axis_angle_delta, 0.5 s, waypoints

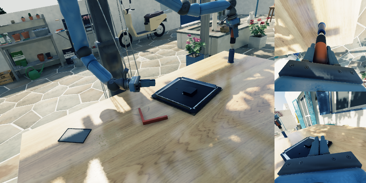R 477 16 924, 63 77 -1, 77 -63 0, 8. L 362 815 969, 11 22 -97, -90 43 0, 38. Base. Camera 1185 -388 1342, -80 35 -49, 47 87 -16

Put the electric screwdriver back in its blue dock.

right position: 0.0 -0.1 0.0; rotation: 0.08 -0.54 0.84 0.1; gripper: 0.9
left position: 0.1 0.1 -2.5; rotation: 0.93 -0.36 0.11 0.1; gripper: 2.9
base: 0.0 0.0 0.0
